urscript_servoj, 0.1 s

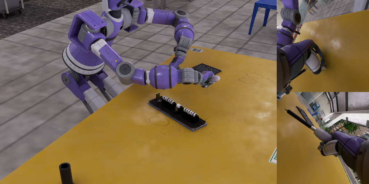R joints 95 16 -53 55 -76 50 96, 691 26 37, 39 38 -84, 0 91 41, 0, tips 35 65 102, 21 41 65, 5 40 64, -10 38 59. L joints 109 50 -91 112 98 -47 -62, 463 61 2, 28 -10 -96, 33 94 0, 0, tips 18 -37 105, 19 -58 107, 7 -45 65, -10 -43 58. Torso joints 294. Base. Camera 1275 -1522 905, -49 73 -48, 84 54 -3
servoj([1.6598, 0.2863, -0.9225, 0.9562, -1.3262, 0.8773, 1.6730]) # right
rq_move(255) # right
set_thumb([0.035, 0.065, 0.102]) # right
set_index([0.021, 0.041, 0.065]) # right
set_middle([0.005, 0.040, 0.064]) # right
set_ring([-0.010, 0.038, 0.059]) # right
servoj([1.9047, 0.8778, -1.5823, 1.9587, 1.7056, -0.8200, -1.0879]) # left
rq_move(255) # left
set_thumb([0.018, -0.037, 0.105]) # left
set_index([0.019, -0.058, 0.107]) # left
set_middle([0.007, -0.045, 0.065]) # left
set_ring([-0.010, -0.043, 0.058]) # left
set_torso([0.294])
set_base([0.000, 0.000, 0.0000])

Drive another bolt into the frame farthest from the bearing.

servoj([1.6929, 0.3207, -0.9184, 0.9798, -1.3418, 0.8795, 1.6627]) # right
set_thumb([0.034, 0.065, 0.101]) # right
set_index([0.021, 0.047, 0.058]) # right
set_middle([0.005, 0.048, 0.059]) # right
set_ring([-0.010, 0.042, 0.055]) # right
servoj([1.9555, 0.9115, -1.5893, 1.9331, 1.7461, -0.8703, -1.0764]) # left
set_thumb([0.018, -0.036, 0.106]) # left
set_index([0.019, -0.057, 0.107]) # left
set_middle([0.007, -0.044, 0.069]) # left
set_ring([-0.010, -0.042, 0.062]) # left
set_base([0.000, 0.000, 0.0001])
